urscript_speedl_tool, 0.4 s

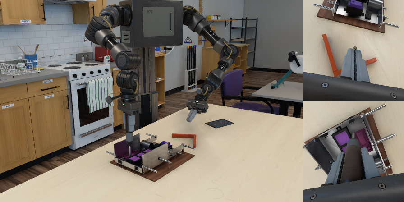R -103 429 1176, 0 100 0, -60 0 80, 30. L 195 494 1465, -51 60 -61, -77 0 64, 2. Base. Camera 602, 0 26 97, 100 2 0

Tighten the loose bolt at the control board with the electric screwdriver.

speedl(in_tool([0.000, 0.000, 0.000, 0.00, 0.00, 0.00]), a=5) # right
rq_move(255) # right
speedl(in_tool([0.000, 0.000, 0.000, 0.00, 0.00, 0.00]), a=5) # left
rq_move(254) # left
set_base([0.000, 0.000, 0.000])
